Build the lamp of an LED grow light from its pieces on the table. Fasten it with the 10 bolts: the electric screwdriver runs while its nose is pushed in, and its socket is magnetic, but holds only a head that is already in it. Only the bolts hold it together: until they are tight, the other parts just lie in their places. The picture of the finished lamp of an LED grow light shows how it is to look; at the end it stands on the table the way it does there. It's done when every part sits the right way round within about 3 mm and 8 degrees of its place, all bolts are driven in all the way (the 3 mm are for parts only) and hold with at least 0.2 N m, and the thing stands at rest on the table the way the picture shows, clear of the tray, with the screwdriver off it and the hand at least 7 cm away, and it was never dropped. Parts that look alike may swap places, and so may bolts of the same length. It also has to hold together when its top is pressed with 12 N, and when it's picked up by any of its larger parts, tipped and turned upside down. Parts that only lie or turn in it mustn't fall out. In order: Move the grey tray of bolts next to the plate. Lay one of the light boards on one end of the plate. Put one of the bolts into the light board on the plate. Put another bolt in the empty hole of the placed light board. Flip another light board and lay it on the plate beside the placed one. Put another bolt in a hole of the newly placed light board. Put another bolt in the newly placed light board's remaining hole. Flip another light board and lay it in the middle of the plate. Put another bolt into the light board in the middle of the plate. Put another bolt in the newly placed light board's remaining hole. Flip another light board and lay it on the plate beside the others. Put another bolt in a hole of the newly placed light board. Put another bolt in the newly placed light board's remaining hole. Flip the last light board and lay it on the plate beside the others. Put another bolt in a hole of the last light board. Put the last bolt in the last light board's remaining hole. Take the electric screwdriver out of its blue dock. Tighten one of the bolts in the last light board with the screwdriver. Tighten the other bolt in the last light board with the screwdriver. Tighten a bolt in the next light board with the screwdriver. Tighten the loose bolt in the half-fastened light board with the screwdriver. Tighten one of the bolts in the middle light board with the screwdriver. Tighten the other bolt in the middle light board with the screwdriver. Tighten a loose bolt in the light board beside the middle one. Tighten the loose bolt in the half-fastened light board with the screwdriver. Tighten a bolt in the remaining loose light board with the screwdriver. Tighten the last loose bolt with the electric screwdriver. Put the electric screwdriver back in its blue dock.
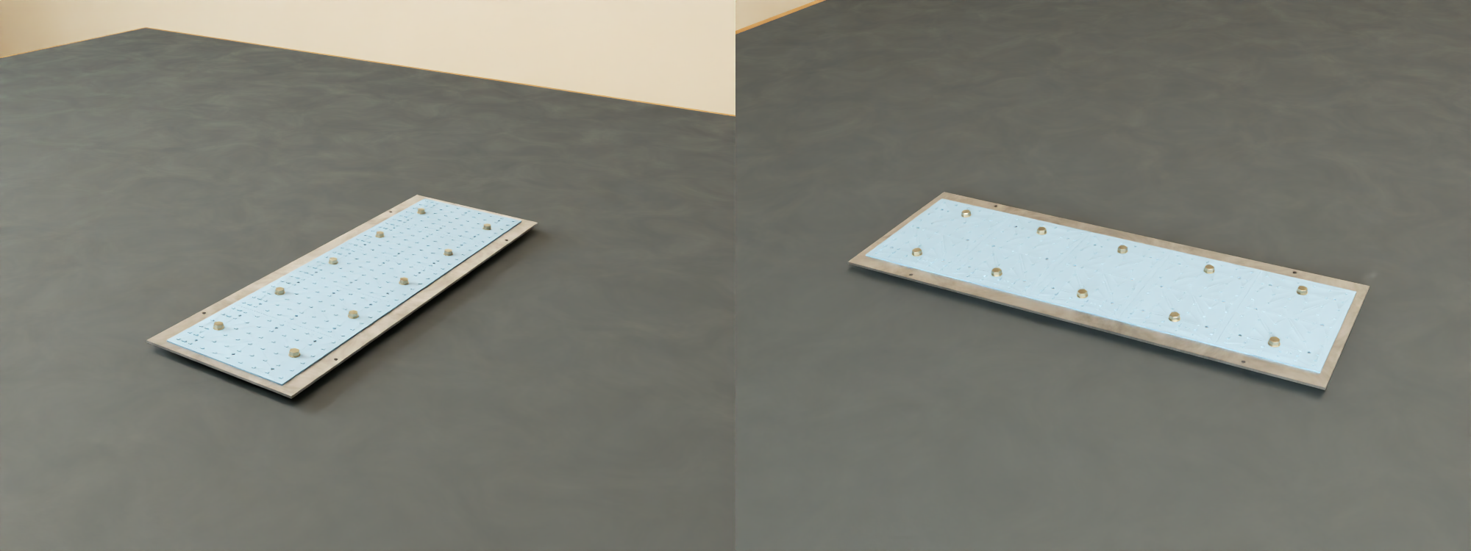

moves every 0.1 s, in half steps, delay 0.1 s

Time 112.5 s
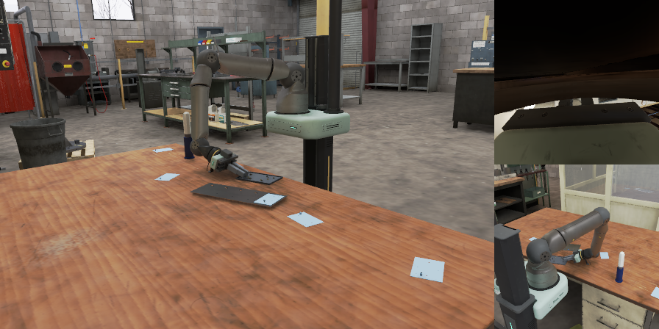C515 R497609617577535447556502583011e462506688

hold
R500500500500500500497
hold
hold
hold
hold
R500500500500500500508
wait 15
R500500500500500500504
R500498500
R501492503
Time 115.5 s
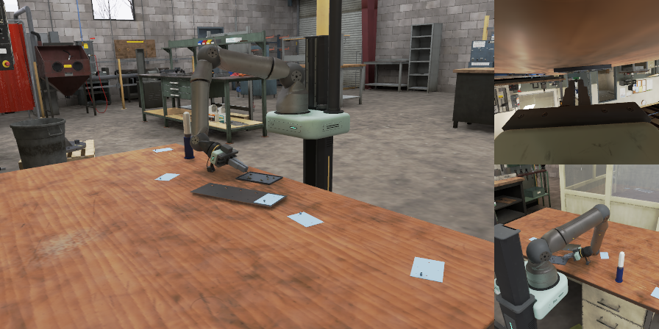C515 R498602618578537449554502584005e464498688

R508476486503468525500
R507490483504458532500
R509500484503452538500
R509502484505450541500
R506502481505448541500
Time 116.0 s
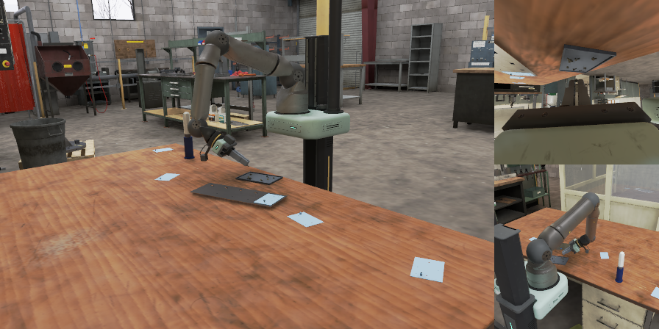C515 R500598614577561479518511598005e478485671

R504502480505448541500
R507500479504448543500
R507498477500448541500
R505498474498446536500
R502498470491446531500
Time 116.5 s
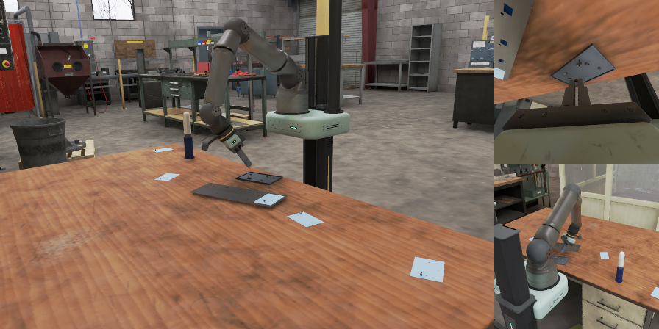C515 R501598609549586513465506593005e497478654

R504498469485444526500
R505498467480442522500
R507498464477442519500
R507498464478442517500
R507496464478440517500
